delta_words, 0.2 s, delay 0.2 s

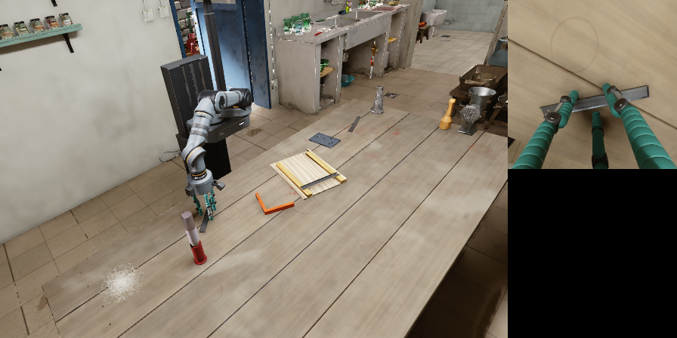R -285 883 942, 0 100 0, 41 0 -91, 53. Base. Camera 1657, -6 58 81, 99 10 0

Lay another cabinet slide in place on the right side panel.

R right 0 close 28 B500500500
